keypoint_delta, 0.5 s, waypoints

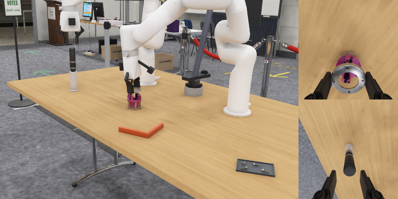R -411 235 1818, 0 100 -1, 91 0 41, 50. L -64 407 1530, 10 99 3, -34 6 -94, 68. Camera 510, 1 29 96, 100 -2 0

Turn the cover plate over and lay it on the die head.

R501500500 L492513498518499520506497488
